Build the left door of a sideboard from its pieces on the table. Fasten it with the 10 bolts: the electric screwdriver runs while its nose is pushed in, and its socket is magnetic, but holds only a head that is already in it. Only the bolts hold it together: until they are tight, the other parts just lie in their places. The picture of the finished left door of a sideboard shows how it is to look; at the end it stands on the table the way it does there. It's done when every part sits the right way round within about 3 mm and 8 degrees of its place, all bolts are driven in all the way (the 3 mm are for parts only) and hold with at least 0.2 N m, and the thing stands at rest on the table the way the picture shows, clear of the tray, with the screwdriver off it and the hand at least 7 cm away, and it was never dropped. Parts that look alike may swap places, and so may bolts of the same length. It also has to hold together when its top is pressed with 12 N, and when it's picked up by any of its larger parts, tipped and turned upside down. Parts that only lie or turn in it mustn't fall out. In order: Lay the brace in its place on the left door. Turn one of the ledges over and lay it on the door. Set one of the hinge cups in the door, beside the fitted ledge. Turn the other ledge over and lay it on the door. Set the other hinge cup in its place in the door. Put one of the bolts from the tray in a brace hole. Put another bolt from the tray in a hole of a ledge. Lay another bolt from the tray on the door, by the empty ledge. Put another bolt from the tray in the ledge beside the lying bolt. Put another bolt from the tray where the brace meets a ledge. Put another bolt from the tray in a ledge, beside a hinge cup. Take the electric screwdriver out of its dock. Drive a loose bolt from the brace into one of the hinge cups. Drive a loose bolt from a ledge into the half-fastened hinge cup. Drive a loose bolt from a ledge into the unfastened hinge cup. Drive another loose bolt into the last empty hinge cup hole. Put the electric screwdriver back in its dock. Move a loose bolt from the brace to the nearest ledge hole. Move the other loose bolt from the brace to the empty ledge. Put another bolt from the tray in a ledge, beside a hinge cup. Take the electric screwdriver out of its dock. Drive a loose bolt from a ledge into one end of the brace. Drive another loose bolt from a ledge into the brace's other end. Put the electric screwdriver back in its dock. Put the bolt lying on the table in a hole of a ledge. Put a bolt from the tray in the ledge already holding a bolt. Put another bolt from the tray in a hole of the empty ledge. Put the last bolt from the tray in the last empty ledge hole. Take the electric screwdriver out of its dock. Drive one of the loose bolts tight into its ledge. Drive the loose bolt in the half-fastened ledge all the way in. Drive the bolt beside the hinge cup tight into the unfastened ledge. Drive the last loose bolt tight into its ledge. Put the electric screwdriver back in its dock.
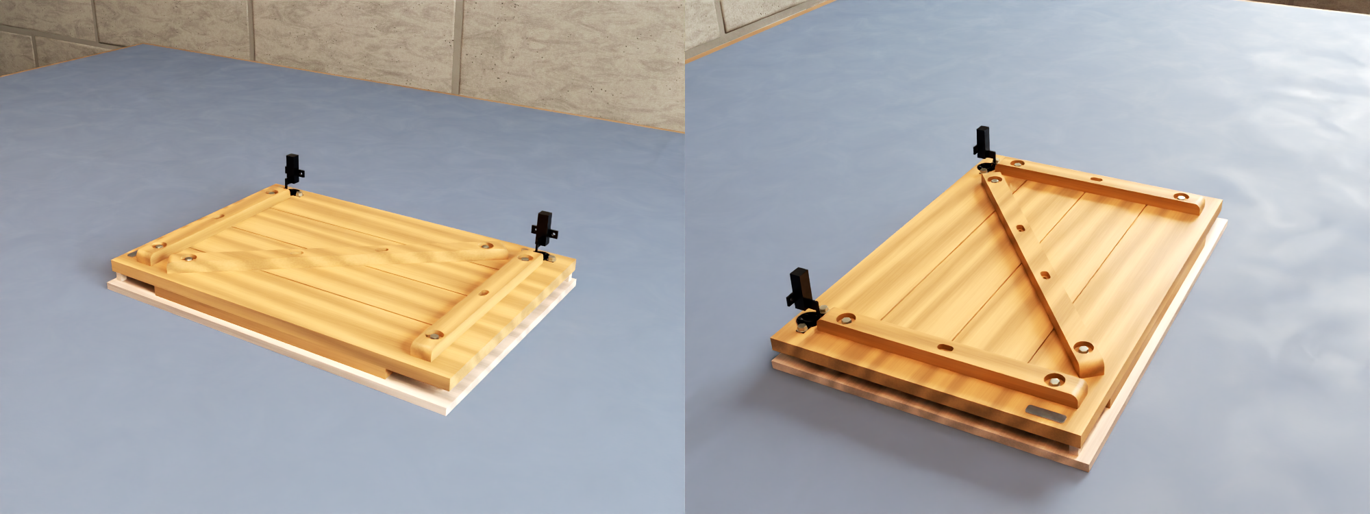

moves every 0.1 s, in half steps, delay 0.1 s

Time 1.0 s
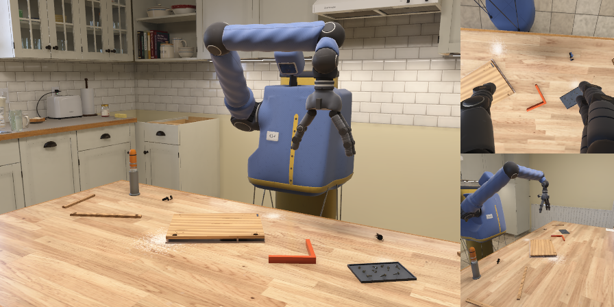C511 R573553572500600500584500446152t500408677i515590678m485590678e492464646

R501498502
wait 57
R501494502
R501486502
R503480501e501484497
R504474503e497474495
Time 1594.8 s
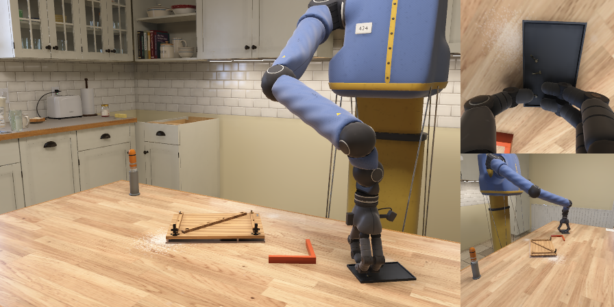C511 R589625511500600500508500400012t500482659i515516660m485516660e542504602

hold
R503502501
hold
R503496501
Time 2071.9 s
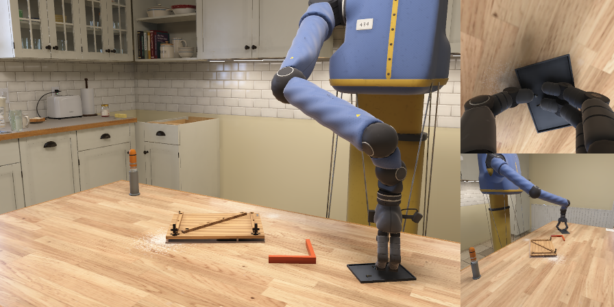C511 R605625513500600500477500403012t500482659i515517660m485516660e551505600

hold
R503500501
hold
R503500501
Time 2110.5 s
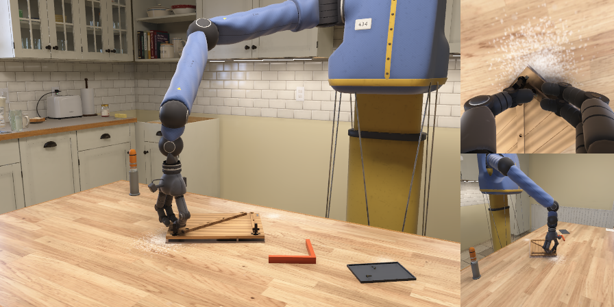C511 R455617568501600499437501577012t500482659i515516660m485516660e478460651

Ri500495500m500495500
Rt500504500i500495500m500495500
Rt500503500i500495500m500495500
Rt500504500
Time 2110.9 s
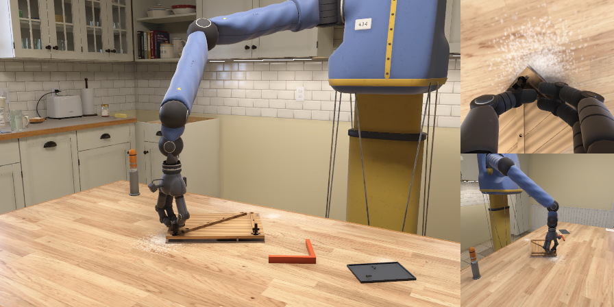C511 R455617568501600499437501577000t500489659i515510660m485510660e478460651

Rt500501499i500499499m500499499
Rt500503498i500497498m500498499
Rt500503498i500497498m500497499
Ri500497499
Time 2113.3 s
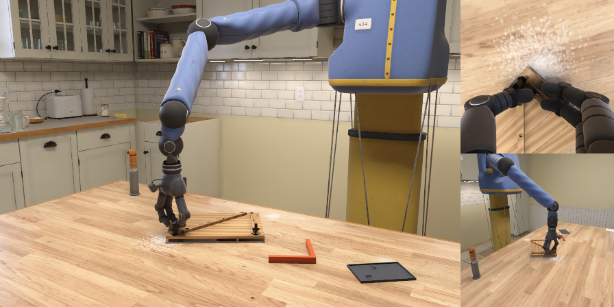C511 R455617568501600499437501577011t500482659i515516660m485516660e478460651

R510476506
R520472515
R527474523
R526480521
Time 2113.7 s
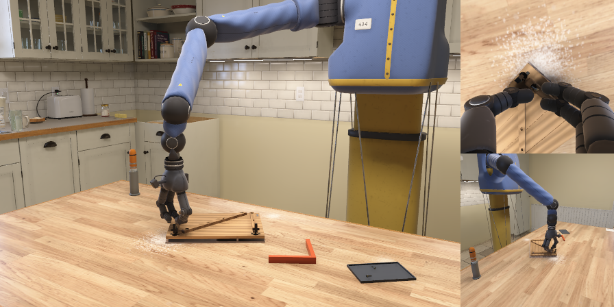C511 R457613570500600500437500577011t500482659i515516660m485516660e476457654

R520486515
R511492508
R505496502
hold
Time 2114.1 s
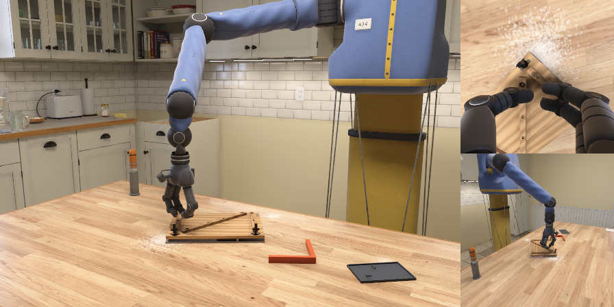C511 R461610573500600500437500577011t500482659i515516660m485516660e474454658

hold
hold
hold
hold
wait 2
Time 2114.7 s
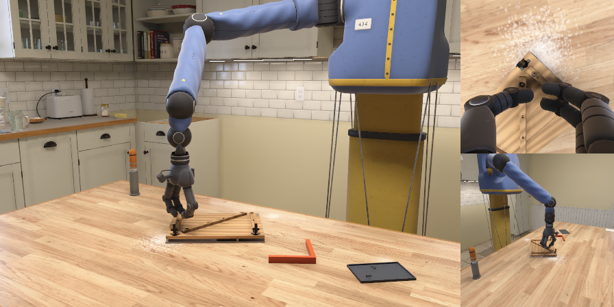C511 R461610573500600500437500577011t500482659i515516660m485516660e474454658

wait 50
R510490497
R521484492
R533484486501512502500
R544492481501526502500
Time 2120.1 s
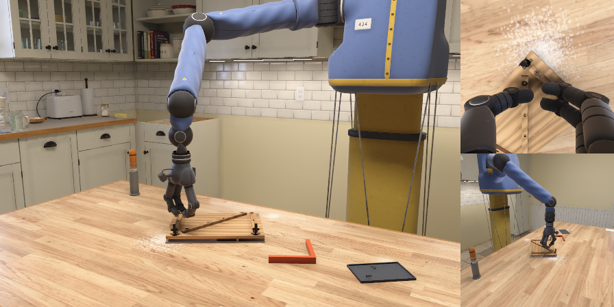C511 R462610573500600500437500577011t500482659i515516660m485516660e474454658

R558500477500540500500
R570502471500552500500
R579502466500558500500
R585500464500558500500
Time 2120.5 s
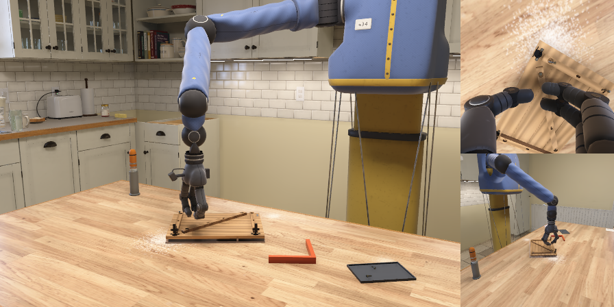C511 R475609567499600500462500593011t500482659i515516660m485516660e476457655

R588502462500558500500
R588504457500558500500
R589504455502558499500e533536453
R590502452500558500500
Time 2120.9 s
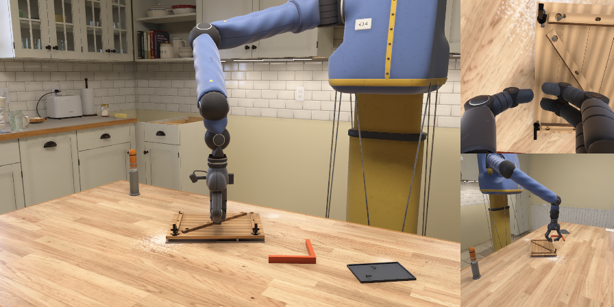C511 R493610558500600500506500600011t500482659i515516660m485516660e480465649

R595502452500558500500
R591504454500558500500
R589506455500558500500
R591508458500558500500
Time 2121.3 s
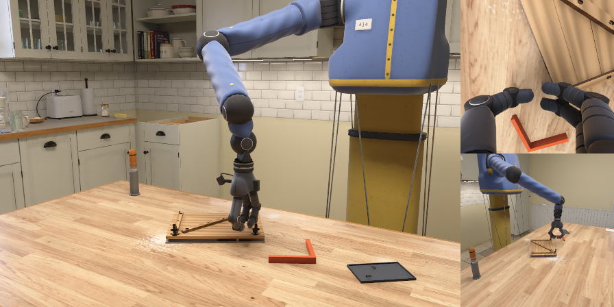C511 R513611547500600501549499587011t500482659i515516660m485516660e488473639

R591504458500558500500
R590502456500558500500e549534454
R588502457500558500500
R587504460500558500500
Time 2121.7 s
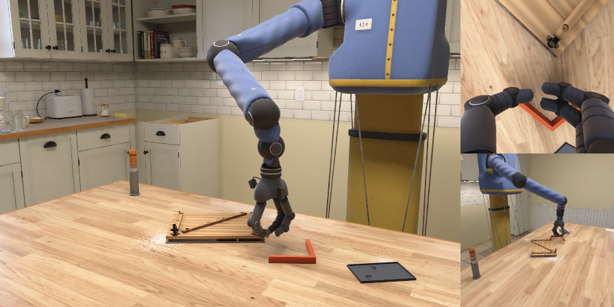C511 R530613538501600501579499561011t500482659i515516660m485516660e498482629

R588504462498558501500
R591504458498558501500
R589504455500556500500
R587506456501558502500
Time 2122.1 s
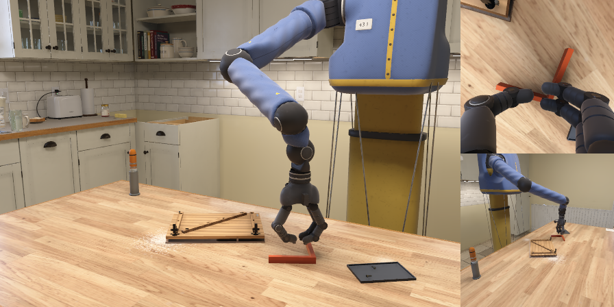C511 R549614529501600500598499521011t500482659i515516660m485516660e510490621

R589506455501558502500
R592508456500558500500
R592504456498558501500
R592500460498558501500e577518458
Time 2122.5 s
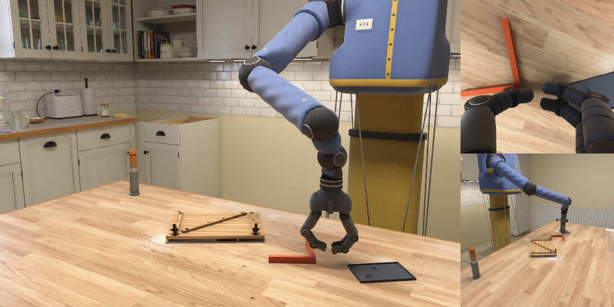C511 R571617518501600501596499471011t500482659i515516660m485516660e526497611

R583498464498552501500
R573502467498546501500
R555504476500536500500
R540502483500526500500
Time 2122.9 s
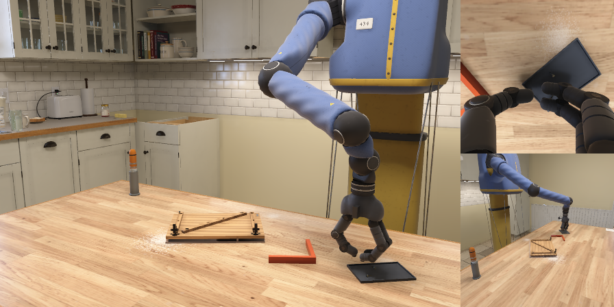C511 R588617510501600500576499435011t500482659i515516660m485516660e542501603

R524498490498516501500
hold
hold
R503498501
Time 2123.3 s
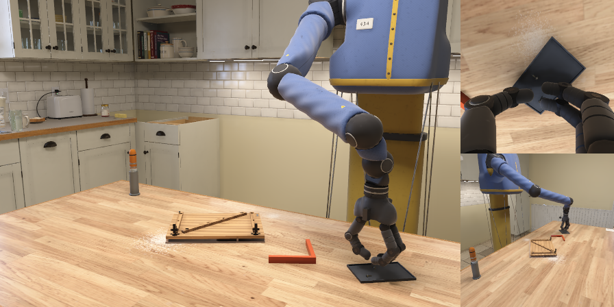C511 R594618507501600500567499426011t500482659i515516660m485516660e547503601

hold
hold
hold
hold
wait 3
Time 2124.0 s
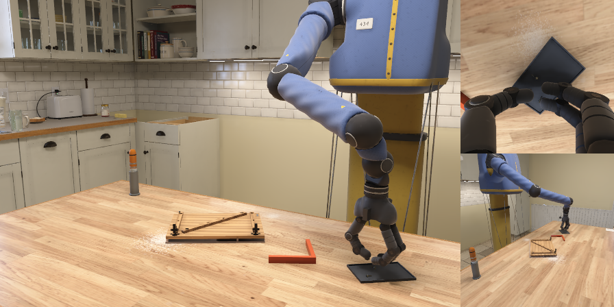C511 R594618507501600500567499426011t500482659i515516660m485516660e547503601

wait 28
R504500503
R509506509500506500500
R515514517501514502500
R522520523501516502500
R524520522500514500500
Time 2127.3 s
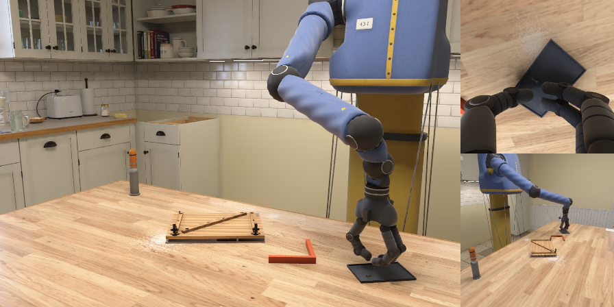C511 R596620509501600500563499422011t500482659i515516660m485516660e548505602

R516516515500510500500
R508514507
hold
hold
